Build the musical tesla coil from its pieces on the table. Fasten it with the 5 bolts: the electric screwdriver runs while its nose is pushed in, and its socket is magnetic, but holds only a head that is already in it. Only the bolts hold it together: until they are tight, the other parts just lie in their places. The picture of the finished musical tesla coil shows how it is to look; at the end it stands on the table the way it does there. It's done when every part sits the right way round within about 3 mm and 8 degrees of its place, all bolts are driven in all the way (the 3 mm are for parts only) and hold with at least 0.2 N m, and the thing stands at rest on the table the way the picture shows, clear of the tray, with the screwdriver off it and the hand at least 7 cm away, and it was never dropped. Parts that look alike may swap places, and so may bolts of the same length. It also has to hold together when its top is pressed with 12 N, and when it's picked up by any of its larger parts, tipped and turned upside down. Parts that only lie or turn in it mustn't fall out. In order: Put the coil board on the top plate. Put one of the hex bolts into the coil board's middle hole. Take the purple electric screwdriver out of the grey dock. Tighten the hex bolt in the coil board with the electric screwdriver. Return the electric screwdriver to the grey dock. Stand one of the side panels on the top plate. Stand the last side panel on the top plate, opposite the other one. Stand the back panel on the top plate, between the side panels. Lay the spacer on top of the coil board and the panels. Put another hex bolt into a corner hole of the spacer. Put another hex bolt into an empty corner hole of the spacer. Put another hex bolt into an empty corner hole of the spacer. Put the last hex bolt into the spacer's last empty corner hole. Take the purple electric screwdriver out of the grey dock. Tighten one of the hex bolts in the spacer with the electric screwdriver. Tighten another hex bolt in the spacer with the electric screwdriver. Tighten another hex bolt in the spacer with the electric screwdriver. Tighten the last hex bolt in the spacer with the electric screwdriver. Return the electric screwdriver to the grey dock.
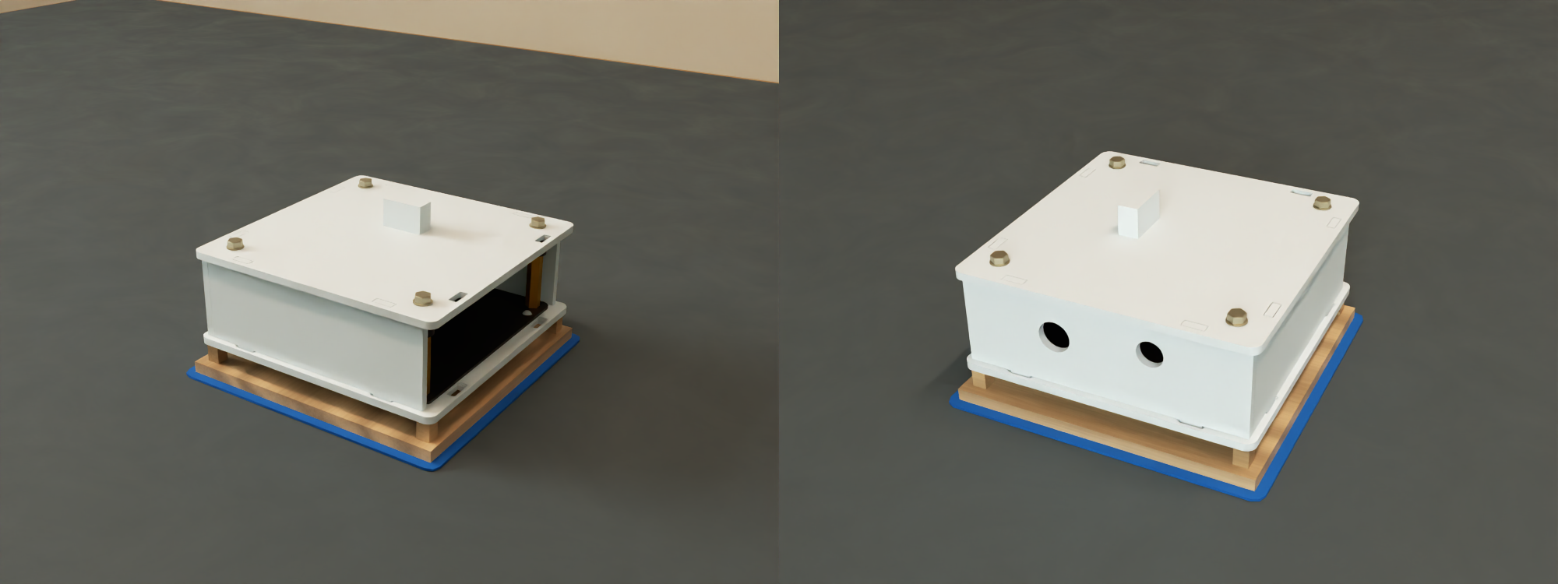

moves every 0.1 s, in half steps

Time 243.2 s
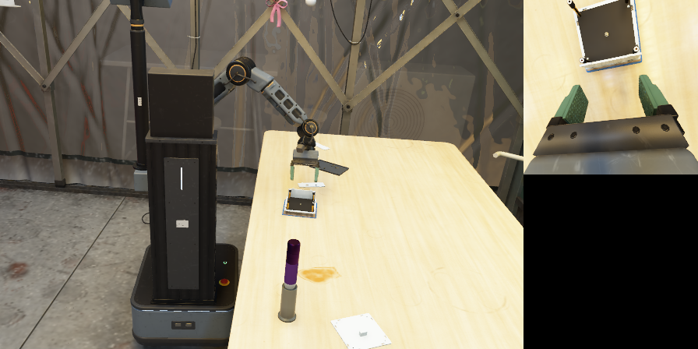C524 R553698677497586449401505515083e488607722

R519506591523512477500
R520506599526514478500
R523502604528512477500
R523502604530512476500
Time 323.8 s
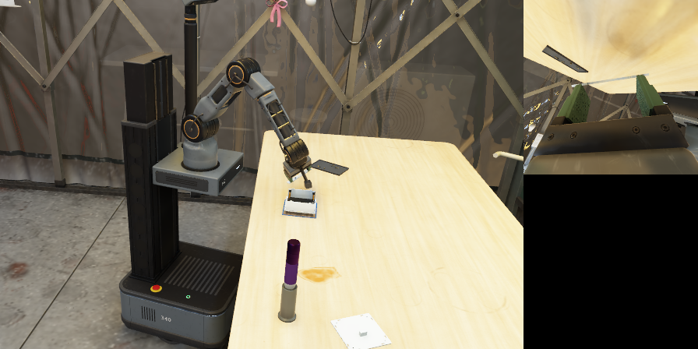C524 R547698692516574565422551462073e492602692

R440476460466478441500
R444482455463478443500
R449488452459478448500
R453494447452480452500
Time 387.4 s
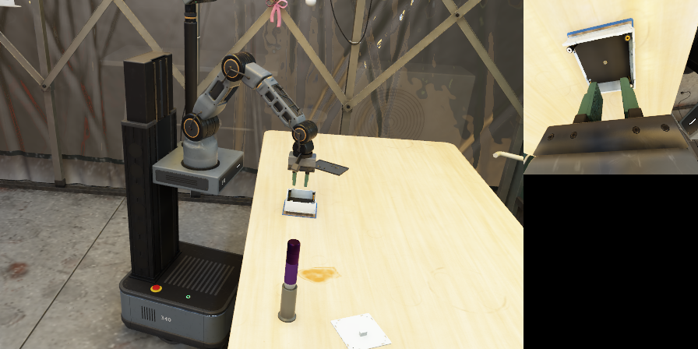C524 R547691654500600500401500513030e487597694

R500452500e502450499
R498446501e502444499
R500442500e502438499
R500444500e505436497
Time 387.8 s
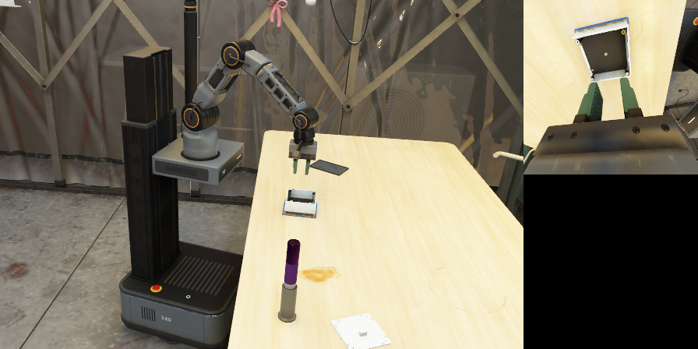C524 R547679654500600500401500513030e487586694

R500450500e507438496
R500460500e508446495
R500474500e508460495
hold
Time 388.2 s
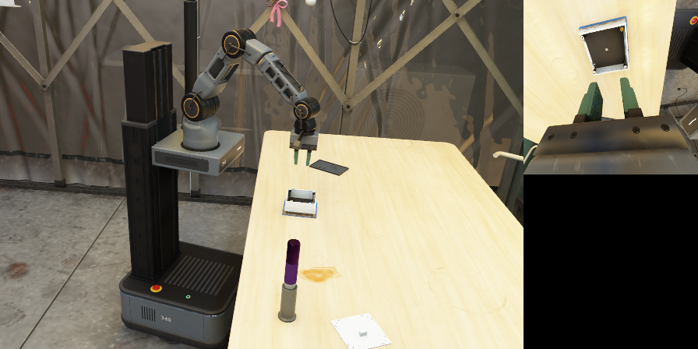C524 R547671654500600500401500513030e487577694

hold
R500502500
hold
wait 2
R498498497 B500500496
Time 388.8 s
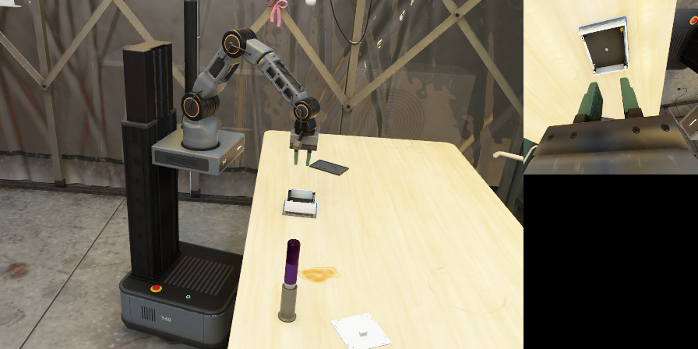C524 R547672654500600500401500513030e487576694

R495498492500502500500 B500500488
R488500482500506500500 B500500478
R484500475500506500500 B500500470
R481500472500506500500 B500500463
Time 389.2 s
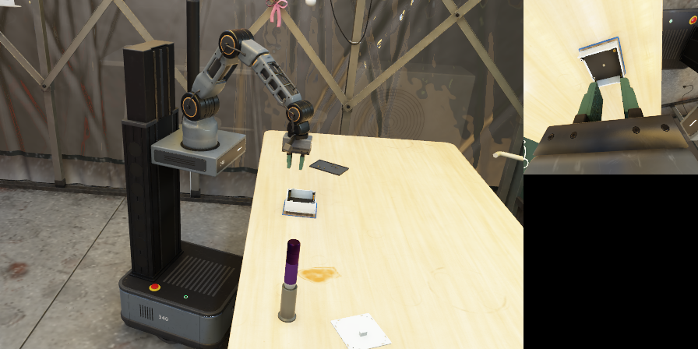C524 R539672642500600500403500523030e485576689

R481500474500508500500 B500500455
R480500477500508500500 B500500448
R479500478500506500500 B500500442
R480500480500506500500 B500500436
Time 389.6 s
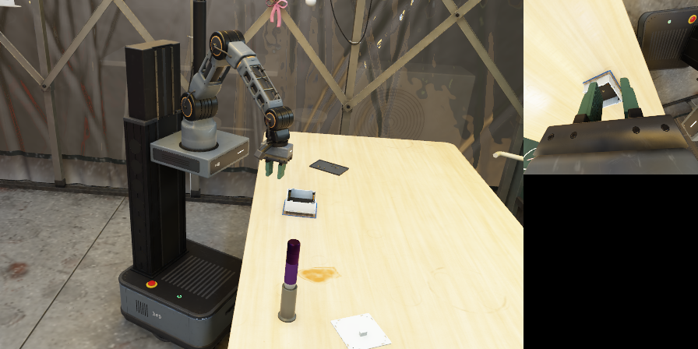C524 R519672622500600500410500544030e477576680

R481500482500506500500 B500500431
R481498486500504500500 B500500427
R483498489500504500500 B500500424
R486500493500504500500 B500500420
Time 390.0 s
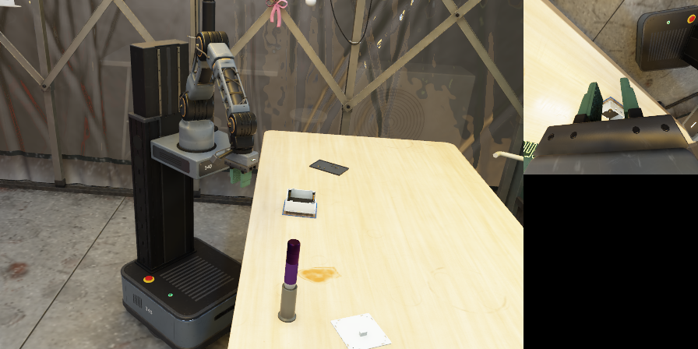C524 R490672604500600500425500566030e465577671

R488500493 B500500418
R491500497500502500500 B500500417
R492500498 B500500418
R497500499 B500500419
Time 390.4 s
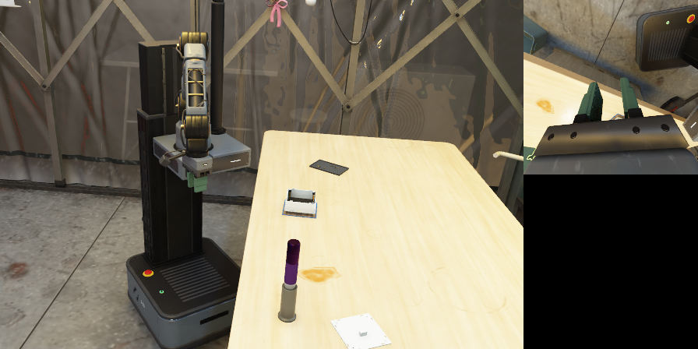C524 R457672594500600500444500583030e451577665

B500500420
R504500499 B500500422
R508500502 B500500426
R513500501500498500500 B500500430
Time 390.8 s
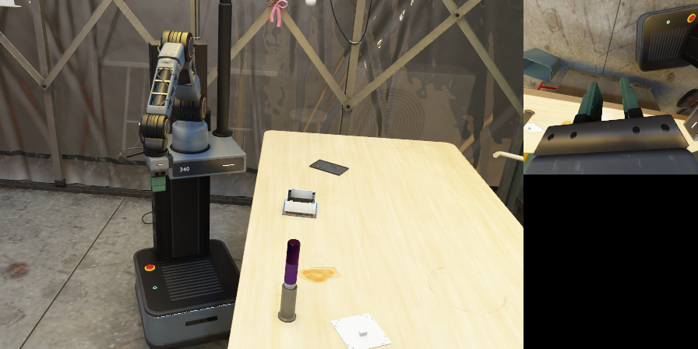C524 R428672592500600500465500594030e437577663

R514498500500496500500 B500500436
R519498500500496500500 B500500442
R522500497500494500500 B500500448
R526500495500494500500 B500500455
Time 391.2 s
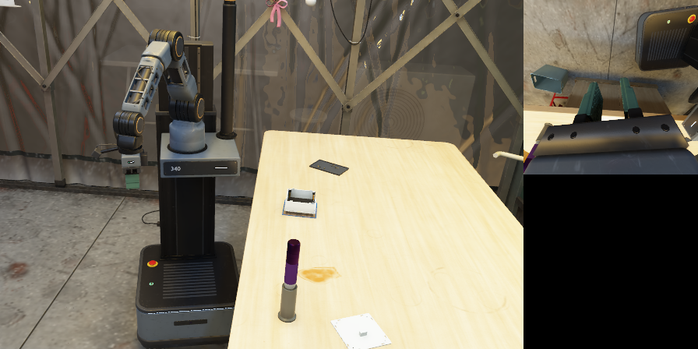C524 R410672595500600500477500597030e428576664

R527500494500494500500 B500500463
R530500495500494500500 B500500471
R532500494500494500500 B500500479
R532500494500492500500 B500500487
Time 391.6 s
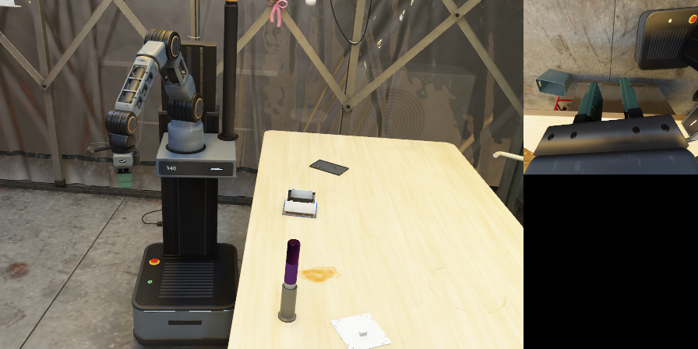C524 R406672595500600500481500598030e425576664

R532500494500492500500
R530500495500494500500 B504500500
R526500495500494500500 B511500501
R516500495 B519500501
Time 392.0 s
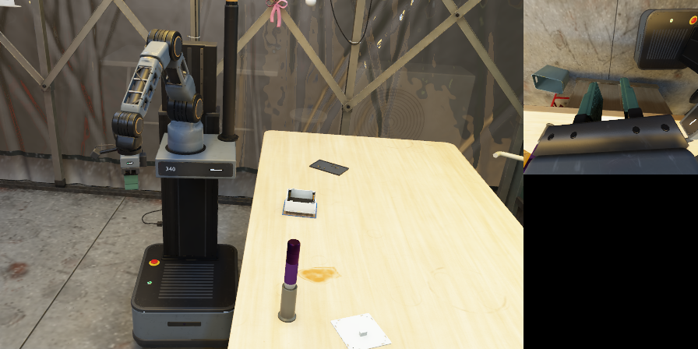C524 R412672591500600500476500597030e427576662

B526500501
B533500500
B539500500
B545500500
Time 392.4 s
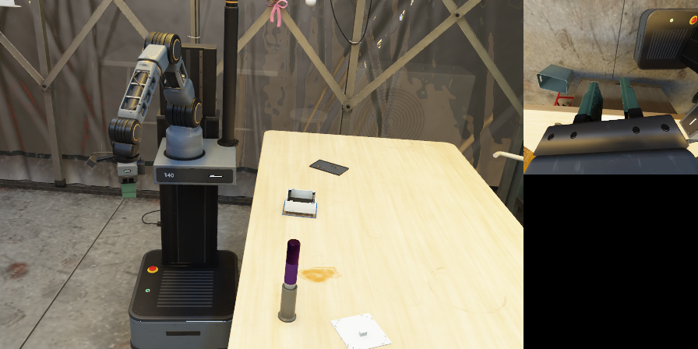C524 R413671576500600500476500597030e428576648

B551500500
B556500500
B561500500
B565500500
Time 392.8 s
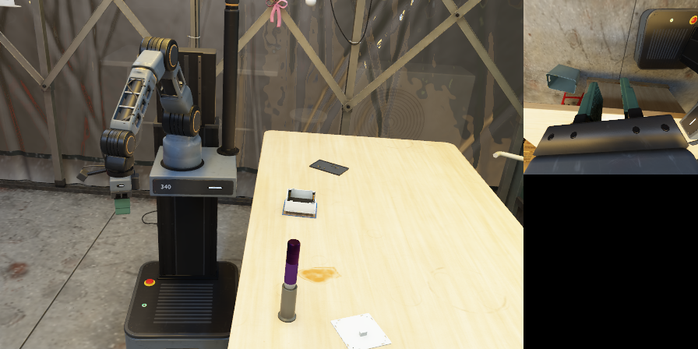C524 R415671551500600500476500597030e430576624

B567500500
B569500500
B571500501
B572500501
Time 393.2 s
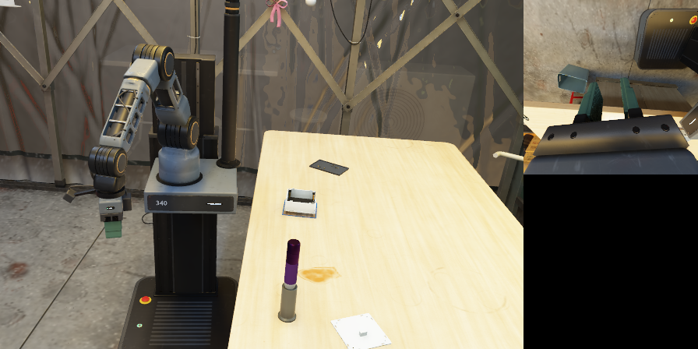C524 R417672520500600500476500597030e432576594

B571500500
B570500500
B569500500
B566500500
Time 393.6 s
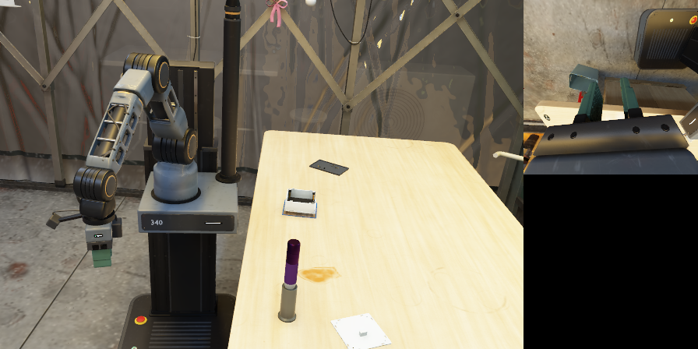C524 R419672490500600500476500597030e434576563

B562500500
B558500500
B554500500
B550500500
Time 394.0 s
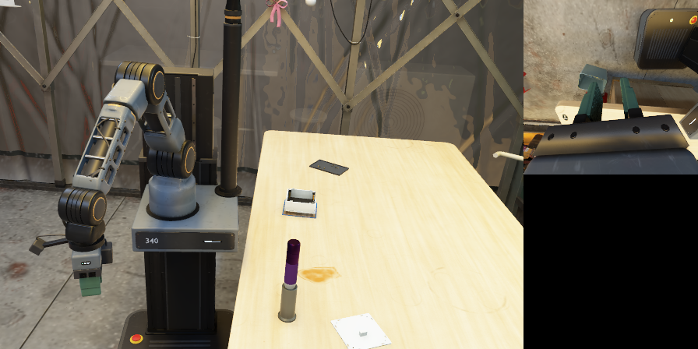C524 R420672465500600500476500597030e435576537

B543500500
B536500500
B530500500
B523500500
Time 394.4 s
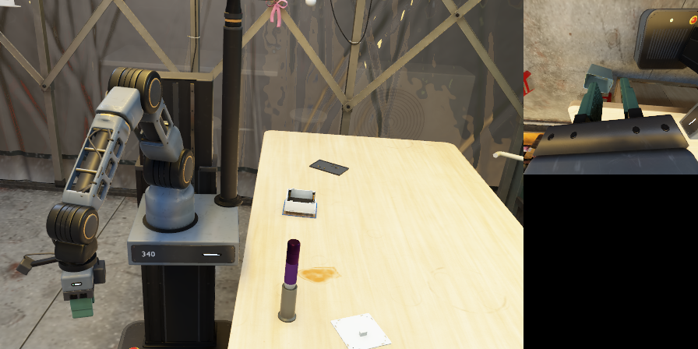C524 R421672450500600500476500597030e437576521

B516500500
B509500500
R503500501 B503500503
R509500499500498500500 B500500512
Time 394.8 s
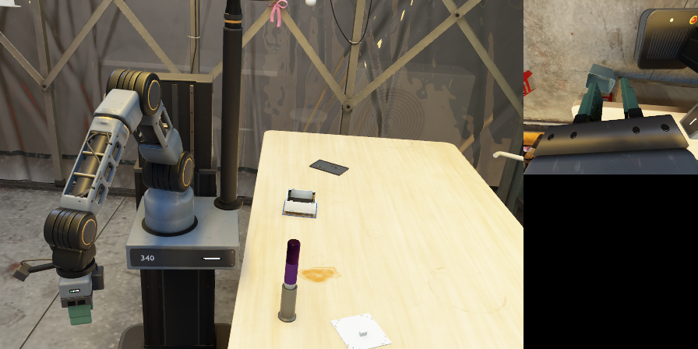C524 R423672446500600500475500597030e437576516

R522500497500494500500 B499500525
R539500494500492500500 B499500538
R547500495500490500500 B500500549
R547500498500490500500 B500500558
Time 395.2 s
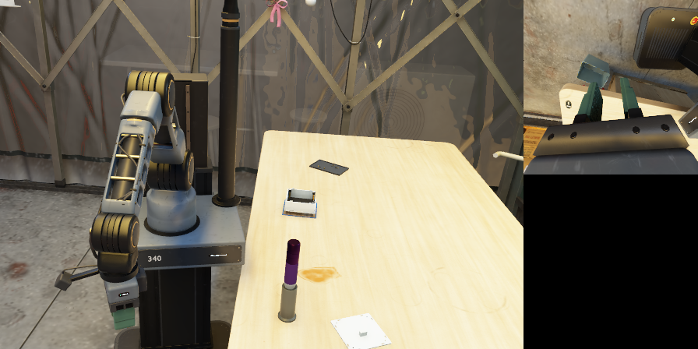C524 R447672444500600500458500591030e446576515

R543500500500490500500 B500500565
R537500505500492500500 B500500571
R529500505500494500500 B500500575
R521500503500494500500 B500500577
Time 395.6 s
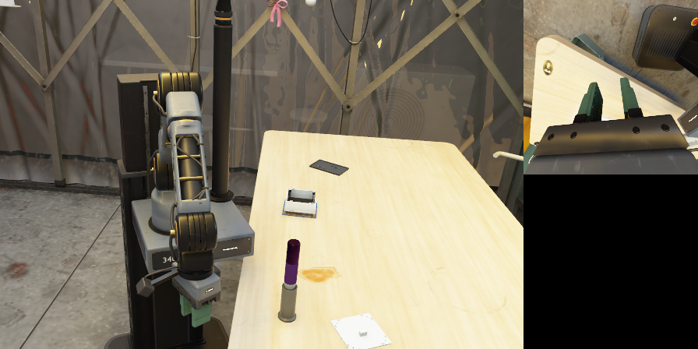C524 R482672450500600500435499576030e461576518

R512498504 B500500576
R504500502 B500500573
R494500499500502500500 B500500567
R486500493500504500500 B500500560
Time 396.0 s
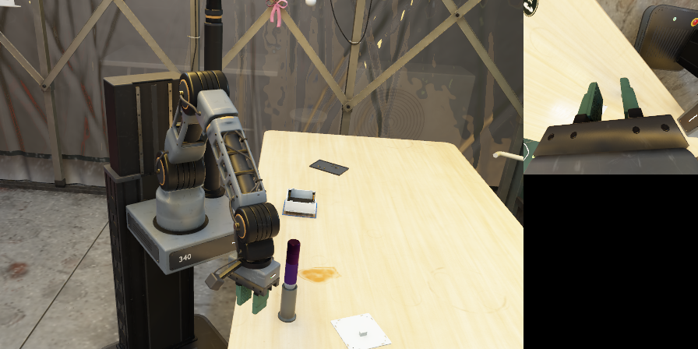C524 R508672461499600500420499560030e474576523

R478500488500506500500 B500500551
R471500485500506500500 B500500540
R465500480500508500500 B500500528
R460500476500510500500 B500500515
